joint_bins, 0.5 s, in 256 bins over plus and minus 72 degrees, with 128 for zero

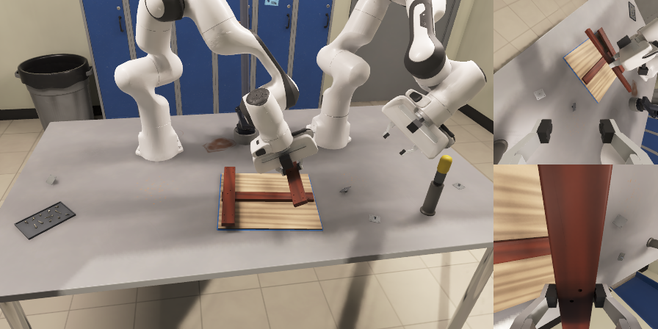R joints 36 19 13 129 44 18 13, 444 75 898, -1 42 -91, 12 90 42, 40. L joints 76 -24 -85 135 22 55 -64, 537 350 1026, -1 -67 -75, -69 -54 49, 56. Camera 1417 -241 1576, -82 15 -55, 16 99 2

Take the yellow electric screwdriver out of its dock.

163 144 94 113 73 150 189 96 121 142 128 119 96 129 104 179
